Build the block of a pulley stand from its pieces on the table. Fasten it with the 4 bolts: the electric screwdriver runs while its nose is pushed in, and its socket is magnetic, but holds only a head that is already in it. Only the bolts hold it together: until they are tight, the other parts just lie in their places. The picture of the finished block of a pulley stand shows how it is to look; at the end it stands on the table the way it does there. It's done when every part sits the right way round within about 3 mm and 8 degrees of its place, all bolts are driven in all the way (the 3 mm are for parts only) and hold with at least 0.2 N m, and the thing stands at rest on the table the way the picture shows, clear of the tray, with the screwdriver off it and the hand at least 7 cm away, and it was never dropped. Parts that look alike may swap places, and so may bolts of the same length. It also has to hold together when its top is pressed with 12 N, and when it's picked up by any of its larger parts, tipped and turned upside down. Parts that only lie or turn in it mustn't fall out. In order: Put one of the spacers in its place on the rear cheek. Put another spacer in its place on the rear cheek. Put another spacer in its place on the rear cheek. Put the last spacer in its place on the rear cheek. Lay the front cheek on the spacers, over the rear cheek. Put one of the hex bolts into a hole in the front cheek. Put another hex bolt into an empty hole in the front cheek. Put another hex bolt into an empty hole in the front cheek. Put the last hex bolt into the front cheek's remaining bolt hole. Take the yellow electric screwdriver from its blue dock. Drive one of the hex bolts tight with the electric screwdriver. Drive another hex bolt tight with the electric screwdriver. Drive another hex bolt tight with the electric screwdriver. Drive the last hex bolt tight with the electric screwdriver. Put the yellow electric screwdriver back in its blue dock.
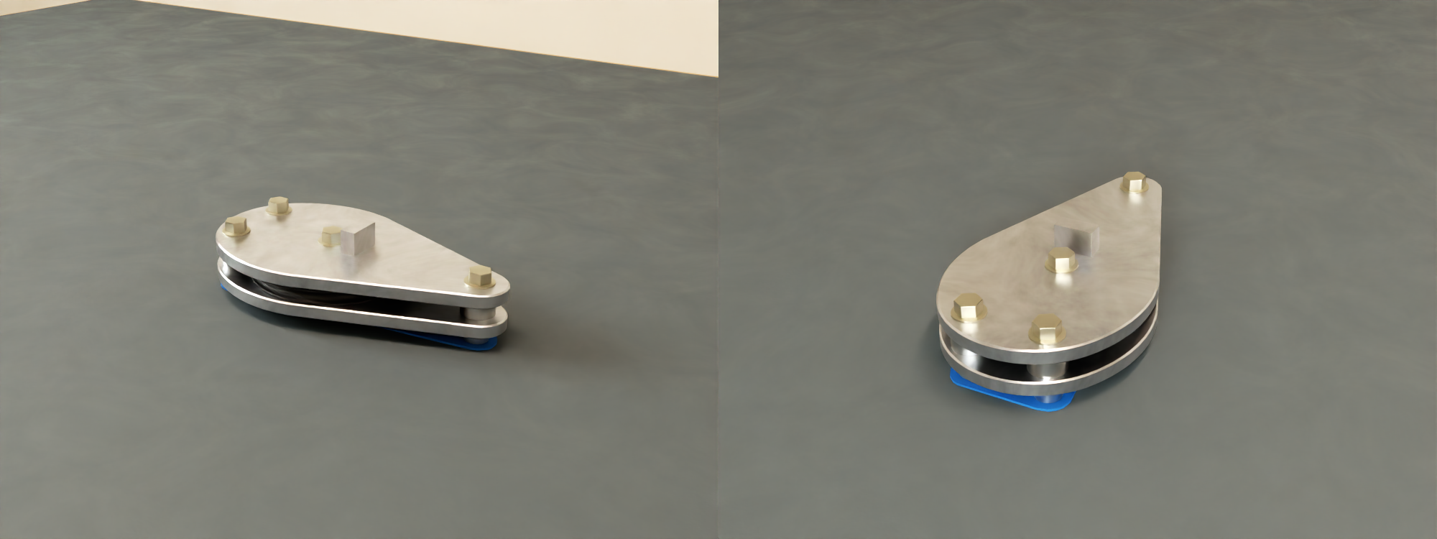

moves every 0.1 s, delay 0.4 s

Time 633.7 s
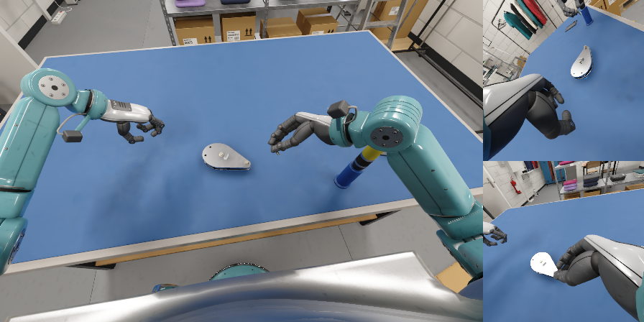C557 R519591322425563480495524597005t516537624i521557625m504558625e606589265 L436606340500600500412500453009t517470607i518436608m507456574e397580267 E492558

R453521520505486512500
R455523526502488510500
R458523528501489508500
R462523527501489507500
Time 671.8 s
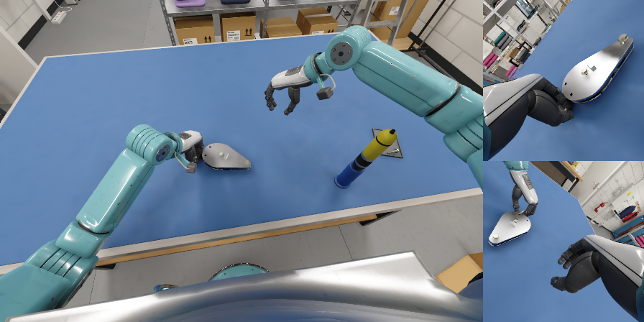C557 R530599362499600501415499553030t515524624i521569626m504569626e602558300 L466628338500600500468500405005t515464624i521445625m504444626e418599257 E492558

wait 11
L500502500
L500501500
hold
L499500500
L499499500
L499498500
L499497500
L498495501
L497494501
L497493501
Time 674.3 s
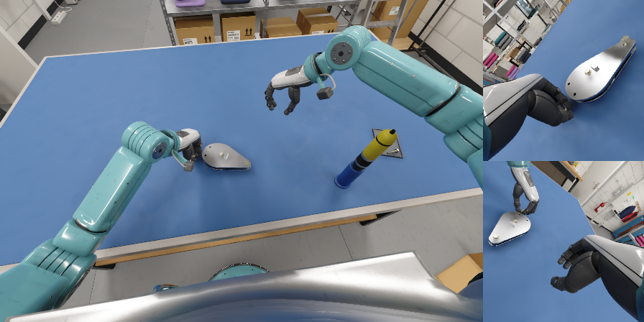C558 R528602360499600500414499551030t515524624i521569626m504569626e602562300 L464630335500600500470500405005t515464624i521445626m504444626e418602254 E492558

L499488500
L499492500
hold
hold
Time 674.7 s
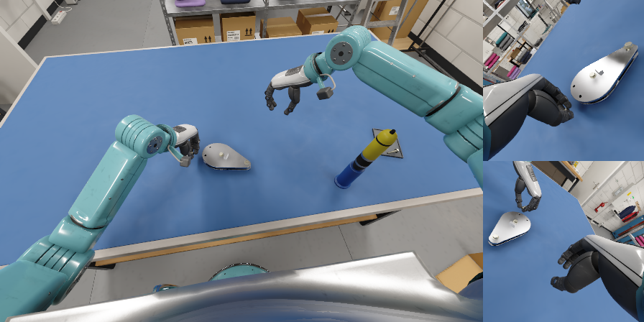C558 R528602360499600500414499551030t515524624i521569626m504569626e602562300 L463625335500600500470500405005t515464624i521445626m504444626e417601255 E492558

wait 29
Lm500504498
hold
hold
hold
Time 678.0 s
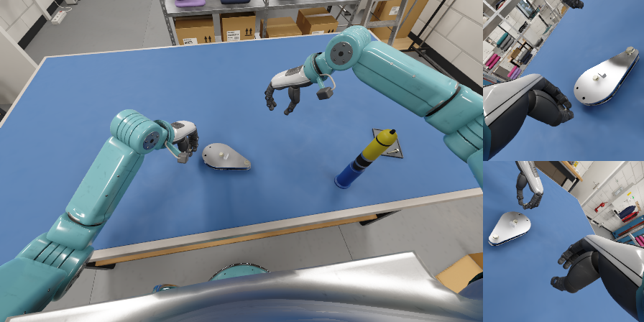C558 R528602360499600500414499551030t515524624i521569626m504569626e602562300 L462622335500600500470500405005t515464624i521445626m504444626e417600256 E492558

hold
hold
hold
hold
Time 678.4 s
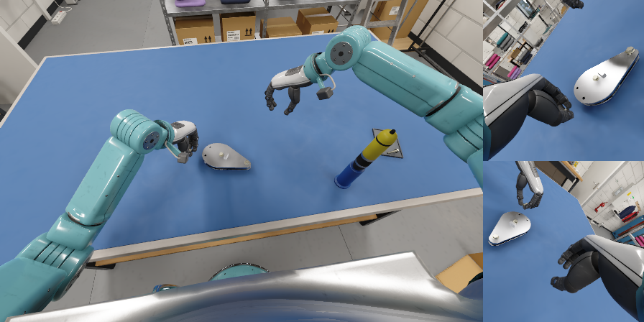C558 R528602360499600500414499551030t515524624i521569626m504569626e602562300 L462622335500600500470500405005t515464624i521445625m503444625e417600256 E492558

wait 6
L500496500
L501490500
L501484500500500499500
L501482500499500498500
L501485500498499493500
L502491500498497486500
L503497499497496481500
L503498499496496479500
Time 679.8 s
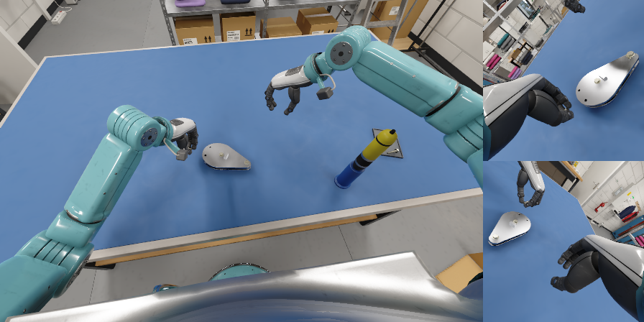C558 R528602360499600500414499551030t515524624i521569626m504569626e602562300 L463619335501600500470500405005t515464624i521445625m503444625e417599258 E492558

L503499500496496478500
L503500500496496477500
L503500499496496477500
L504500499496496478500
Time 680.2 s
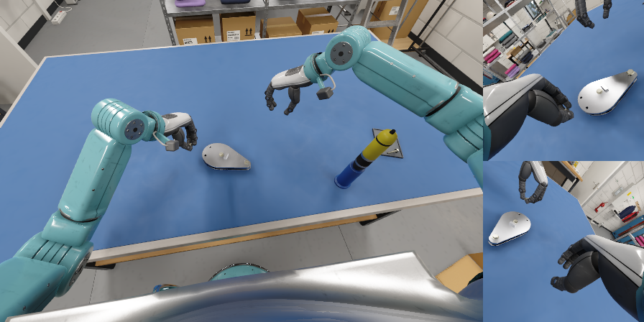C558 R528602360499600500414499551030t515524624i521569626m504569626e602562300 L464614335518598498473502404005t515464624i521445625m503444625e417600257 E492558

L504500499496496478500m501503499
L505500499496496477500
L505501499496495477500
L505501499496495478500
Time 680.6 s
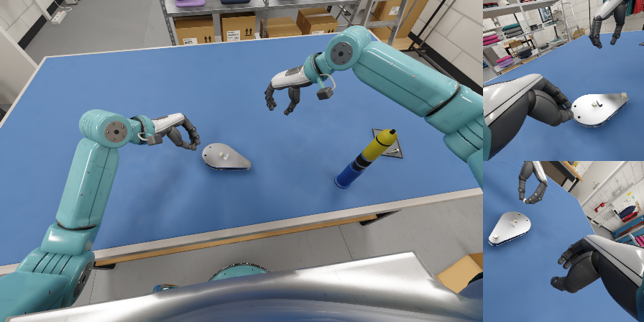C558 R528602360499600500414499551030t515524624i521569626m504569626e602562300 L467613335549587494480504402005t515464624i521445625m503445625e418603252 E492558

L505502499496496479500e504504488
L505502499496496479500
L504504498497497482500e505504490
L504506499498498486500
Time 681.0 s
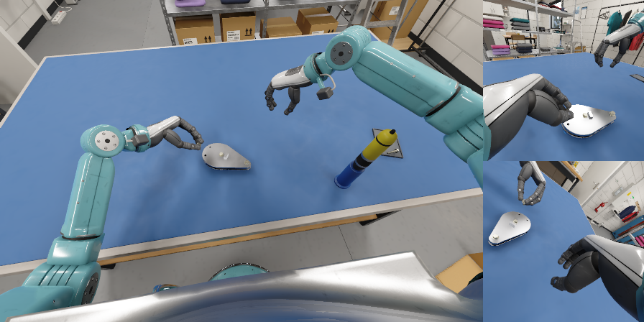C558 R528602360499600500414499551030t515524624i521569626m504569626e602562300 L470612334575566493487504401005t515464624i521445625m504444626e422606246 E492558

L502509500499498492500e499501495
L501512500499499497500
L500511499e495499499
hold
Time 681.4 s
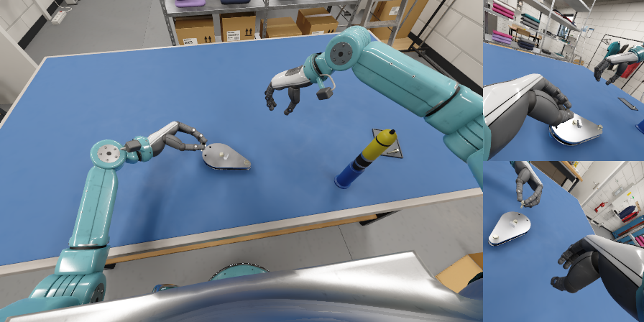C557 R530599362499600501415499553030t515524624i521569626m504569626e602558300 L474609337591541493492502400005t515464624i521445625m504444626e424605246 E492558

hold
hold
L500500500
hold
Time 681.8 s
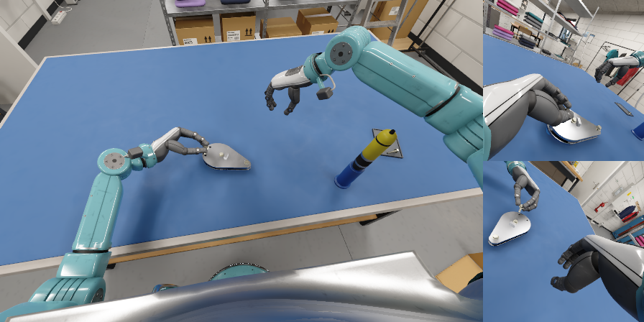C557 R530599362499600501415499553030t515524624i521569626m504569626e602558300 L474613337594535494493501400005t515464624i521445625m504444626e424605244 E492558

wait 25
L500501500501500500500
L499503501502500501500
L499504501
L499504501502500502500
hold
L500502500
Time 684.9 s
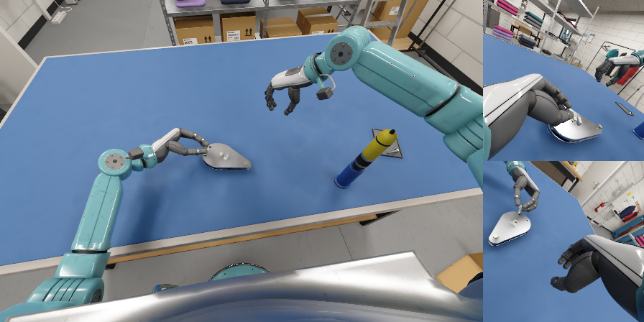C557 R530599362499600500415499553030t515524624i521569626m504569626e602558300 L474613337594535494493501400005t515464624i521445625m504444626e423605244 E492558

hold
hold
hold
hold
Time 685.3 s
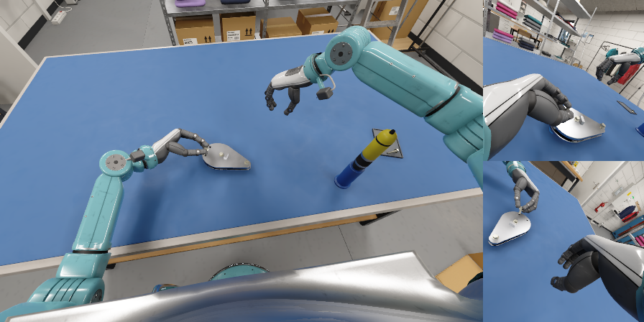C557 R530599362499600500415499553030t515524624i521569626m504569626e602558300 L474614337593537495493504400005t515464624i521445625m504444626e423605244 E492558

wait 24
L500501500
L499503500
L499503500499500499500
L500502500499500498500
L500501500500500497500
L500501500500500497500
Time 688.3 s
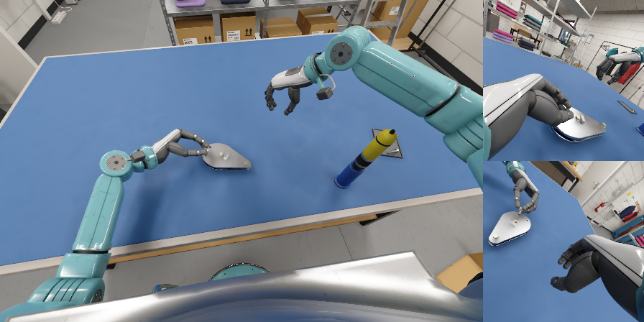C557 R530599362499600500415499553030t515524624i521569626m504569626e602558300 L474615337593537495493504400005t515464624i521445625m504444626e423605244 E492558

L499501500500501495500
L498502500500501493500e498499501
L496503500500500490500e496499501
L495503500499499489500
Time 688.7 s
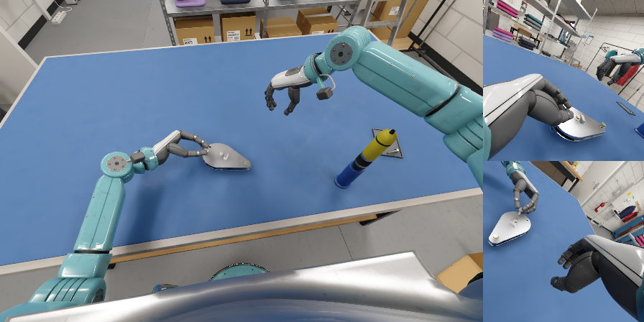C557 R530599362499600500415499553030t515524624i521569626m504569626e602558300 L474616337594535495493503400005t516464624i521445625m504444626e424605244 E492558

L497502501499499492500
hold
L500500500
hold
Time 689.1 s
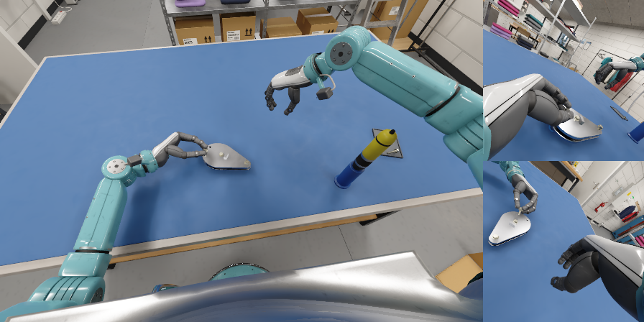C557 R530599362499600500415499553030t515524624i521569626m504569626e602558300 L473616337597523494493504400005t516464624i521445625m504444626e424605245 E492558

hold
hold
hold
hold
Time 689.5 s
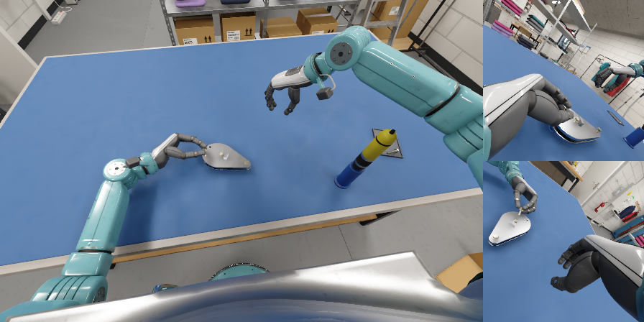C557 R530599362499600501415499553030t515524624i521569626m504569626e602558300 L472616338598518495494503400005t516464624i521445625m504444626e425605245 E492558

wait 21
L500501500500500498500
L499503500500500496500e499499502
L498505500500500495500
L498505500e495498503
